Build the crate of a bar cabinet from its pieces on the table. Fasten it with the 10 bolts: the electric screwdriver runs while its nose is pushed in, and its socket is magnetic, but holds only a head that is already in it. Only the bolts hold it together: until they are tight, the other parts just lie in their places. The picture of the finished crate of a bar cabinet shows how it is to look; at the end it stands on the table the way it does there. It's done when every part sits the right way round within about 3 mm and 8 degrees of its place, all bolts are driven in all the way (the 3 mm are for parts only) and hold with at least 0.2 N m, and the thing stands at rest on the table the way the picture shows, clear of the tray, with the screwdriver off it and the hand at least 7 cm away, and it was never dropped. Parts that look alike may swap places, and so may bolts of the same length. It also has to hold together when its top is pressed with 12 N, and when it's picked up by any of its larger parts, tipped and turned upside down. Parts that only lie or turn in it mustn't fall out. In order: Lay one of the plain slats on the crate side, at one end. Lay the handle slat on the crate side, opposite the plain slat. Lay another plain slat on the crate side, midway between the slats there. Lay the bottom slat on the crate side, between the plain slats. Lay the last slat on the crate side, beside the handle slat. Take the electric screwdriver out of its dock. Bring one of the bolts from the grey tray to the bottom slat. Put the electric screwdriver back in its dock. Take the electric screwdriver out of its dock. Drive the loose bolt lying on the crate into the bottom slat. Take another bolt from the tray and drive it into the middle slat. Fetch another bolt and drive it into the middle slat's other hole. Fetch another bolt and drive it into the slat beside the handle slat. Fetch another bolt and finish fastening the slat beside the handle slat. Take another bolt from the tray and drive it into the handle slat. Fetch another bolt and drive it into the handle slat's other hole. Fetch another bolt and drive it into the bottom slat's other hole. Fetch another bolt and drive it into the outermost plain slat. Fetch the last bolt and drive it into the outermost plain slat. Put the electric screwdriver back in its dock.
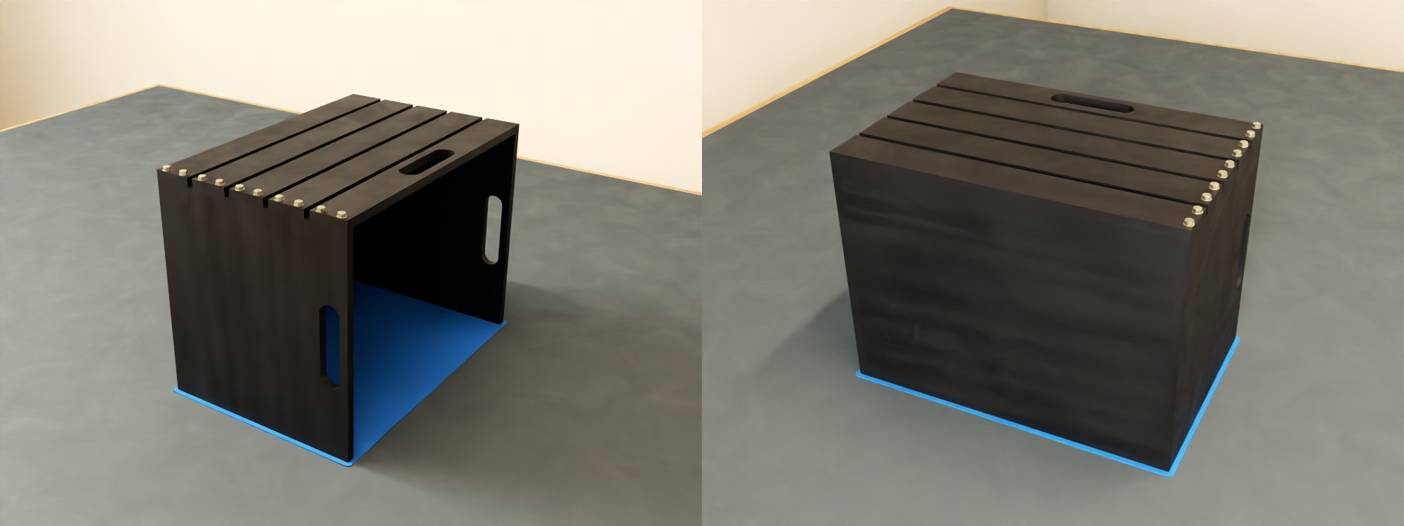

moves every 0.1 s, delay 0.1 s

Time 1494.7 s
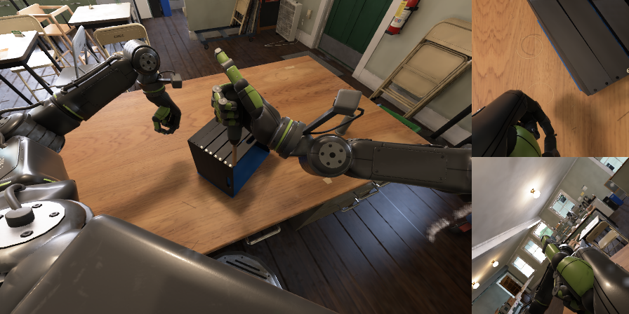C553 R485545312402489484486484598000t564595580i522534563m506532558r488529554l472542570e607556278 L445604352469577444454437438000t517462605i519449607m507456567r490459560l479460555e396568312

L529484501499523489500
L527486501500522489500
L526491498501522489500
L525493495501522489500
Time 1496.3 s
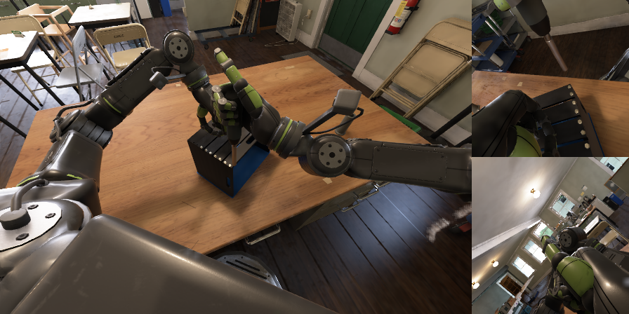C553 R485545312402489484486484598000t564595580i522534563m506532558r488529554l472542570e607556278 L485595342488599494410492544000t517462605i519449607m507456567r490459560l479460555e413575323

L511506490503512492500
L507511493502508495500
L503511496t500498499
L501509498
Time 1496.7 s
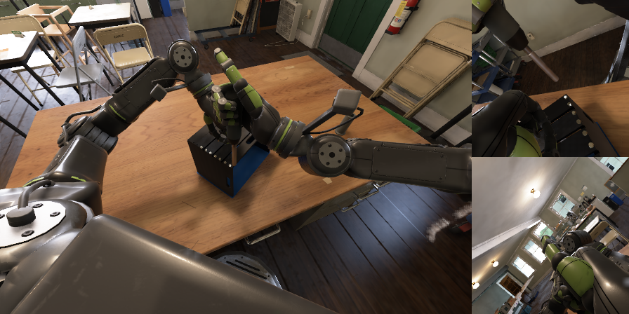C553 R485545312402489484486484598000t564595580i522534563m506532558r488529554l472542570e607556278 L490598338500600500420500560000t517462605i519449607m507456567r490459560l479460555e414579322

L501505499
hold
hold
hold
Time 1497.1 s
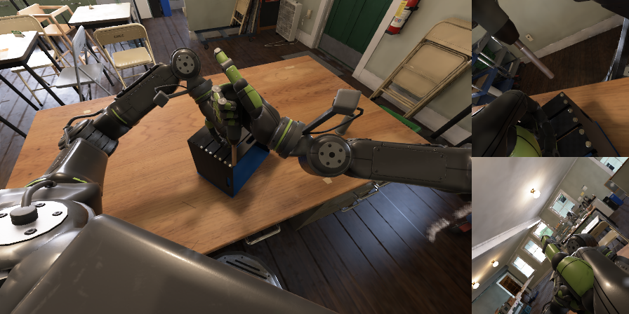C553 R485545312402489484486484598000t564595580i522534563m506532558r488529554l472542570e607556278 L491601338500600500421500561000t517462605i519449607m507456567r490459560l479460555e414581321

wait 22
L501500499
L501502499
L501505500499500501500
L502506500
L502505500
